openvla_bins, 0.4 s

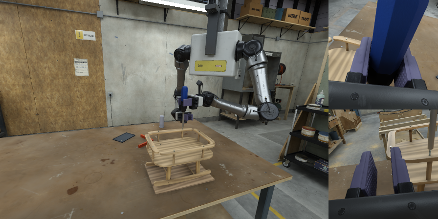R 155 50 965, 35 8 -93, -94 6 -34, 22. L 99 -41 831, -87 12 -48, -49 -23 84, 32. Base. Camera 519, 3 -97 -25

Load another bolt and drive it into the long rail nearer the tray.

128 128 128 128 128 128 60 128 129 128 128 128 128 54 128 128 128
